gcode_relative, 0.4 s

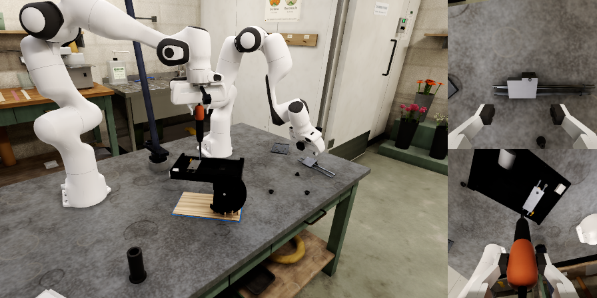R 349 13 375, 0 0 -100, -34 -94 0, 34. L 477 607 96, 8 48 -87, 99 -16 0, 74. Camera 1133 -550 649, -69 60 -41, 65 76 2

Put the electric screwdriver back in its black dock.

T1 G91 G1 X5.4 Y-12.2 Z36.3 A0.0 B0.2 C-1.8 S0.0
